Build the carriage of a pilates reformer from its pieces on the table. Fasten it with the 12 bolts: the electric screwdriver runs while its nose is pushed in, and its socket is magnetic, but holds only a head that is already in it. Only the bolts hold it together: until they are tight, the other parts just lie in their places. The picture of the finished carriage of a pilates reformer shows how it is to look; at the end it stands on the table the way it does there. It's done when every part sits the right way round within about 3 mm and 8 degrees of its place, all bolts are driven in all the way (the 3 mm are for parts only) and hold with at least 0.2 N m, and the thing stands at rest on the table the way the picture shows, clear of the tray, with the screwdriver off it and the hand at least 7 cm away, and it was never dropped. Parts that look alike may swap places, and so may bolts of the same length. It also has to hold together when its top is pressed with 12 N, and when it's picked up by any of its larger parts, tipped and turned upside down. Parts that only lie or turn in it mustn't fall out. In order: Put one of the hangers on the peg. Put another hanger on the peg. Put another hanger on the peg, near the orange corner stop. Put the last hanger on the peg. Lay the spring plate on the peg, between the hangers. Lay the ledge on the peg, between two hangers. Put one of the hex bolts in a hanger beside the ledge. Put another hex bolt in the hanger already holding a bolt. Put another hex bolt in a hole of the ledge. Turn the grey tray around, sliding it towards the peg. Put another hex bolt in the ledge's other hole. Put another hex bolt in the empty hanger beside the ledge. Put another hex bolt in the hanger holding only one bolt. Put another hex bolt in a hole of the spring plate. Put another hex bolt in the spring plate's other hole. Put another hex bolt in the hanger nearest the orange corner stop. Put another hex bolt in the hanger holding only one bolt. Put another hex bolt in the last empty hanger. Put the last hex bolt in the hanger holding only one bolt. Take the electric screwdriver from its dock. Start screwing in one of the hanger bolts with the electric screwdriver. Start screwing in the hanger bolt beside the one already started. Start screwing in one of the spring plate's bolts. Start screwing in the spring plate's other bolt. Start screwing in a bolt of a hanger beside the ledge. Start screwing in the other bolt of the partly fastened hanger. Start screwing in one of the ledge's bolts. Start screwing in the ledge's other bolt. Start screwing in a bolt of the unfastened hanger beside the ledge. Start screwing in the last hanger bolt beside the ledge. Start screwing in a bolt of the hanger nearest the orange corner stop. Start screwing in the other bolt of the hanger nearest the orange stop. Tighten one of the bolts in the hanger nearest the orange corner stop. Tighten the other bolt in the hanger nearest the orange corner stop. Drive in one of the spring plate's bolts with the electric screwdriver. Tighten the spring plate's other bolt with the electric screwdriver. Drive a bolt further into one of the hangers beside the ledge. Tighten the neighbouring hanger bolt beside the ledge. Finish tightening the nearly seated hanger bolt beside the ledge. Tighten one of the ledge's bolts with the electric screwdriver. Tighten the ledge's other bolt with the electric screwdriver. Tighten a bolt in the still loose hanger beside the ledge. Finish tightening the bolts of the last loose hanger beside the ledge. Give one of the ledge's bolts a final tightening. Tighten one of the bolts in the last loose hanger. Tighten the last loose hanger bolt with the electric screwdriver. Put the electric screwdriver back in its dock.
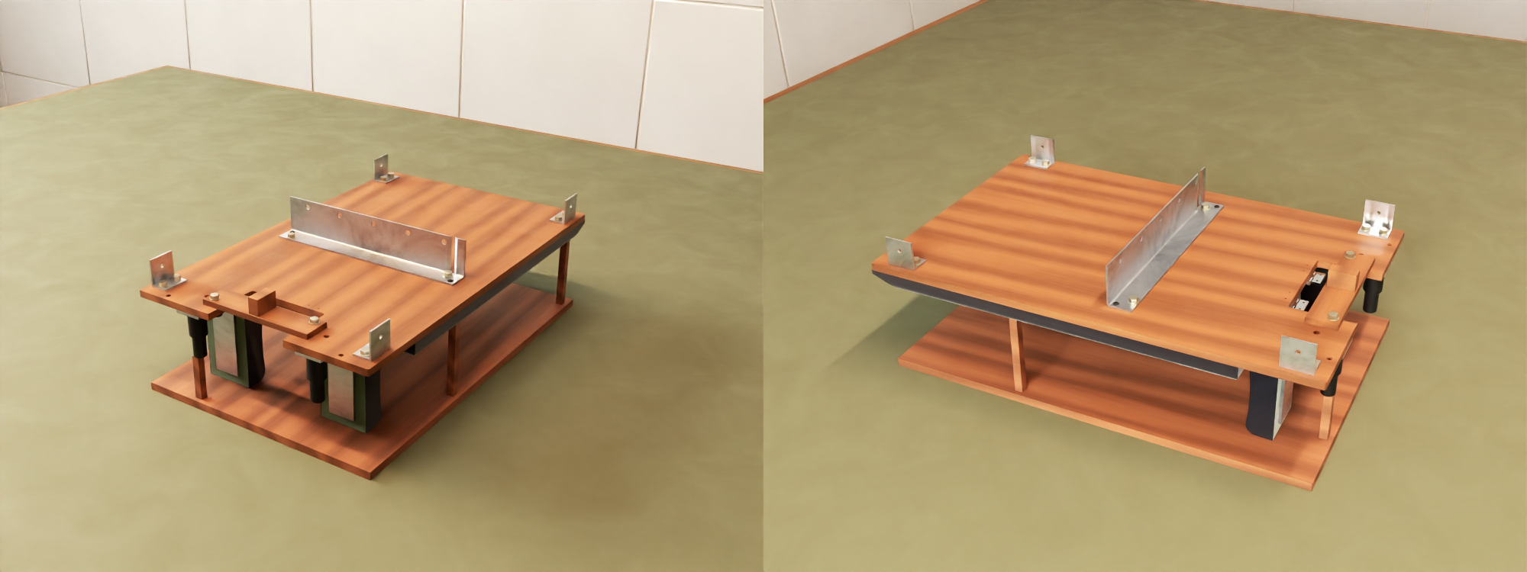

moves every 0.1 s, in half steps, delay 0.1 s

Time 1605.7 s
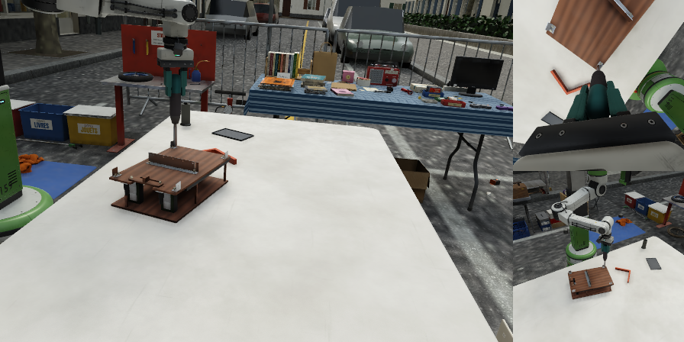C521 R444563564500600501410500456033e379496514

R500496500500500500500
hold
R500502500500502502500
R500502500
hold
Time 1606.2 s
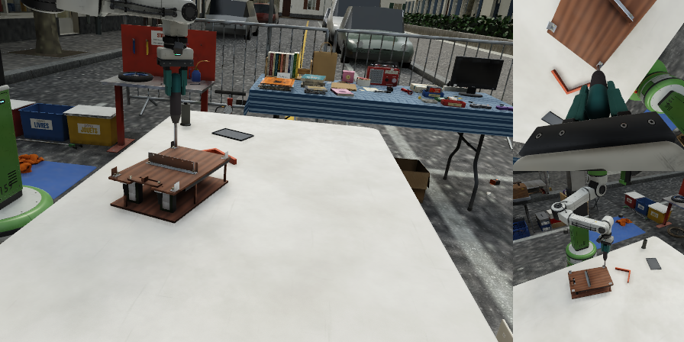C521 R444562564500600501411500455033e379496514

hold
hold
hold
R498502500500498500500
R498502500500492500500
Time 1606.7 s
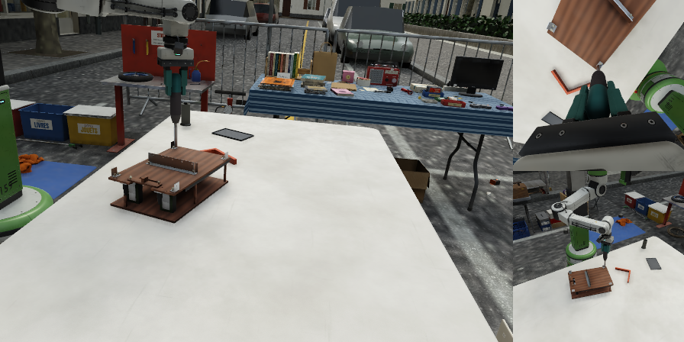C521 R444562564500600500410500456033e379496514

R500500500500490502500
R500496500502494502500
R498494500
R498490500
R500488500
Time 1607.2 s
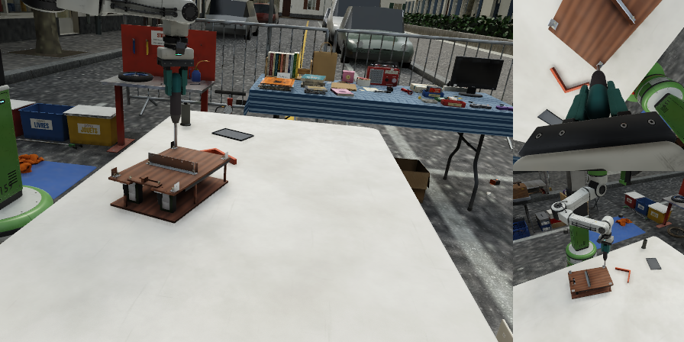C521 R444562564500600501413500451033e379495514

hold
hold
hold
hold
hold
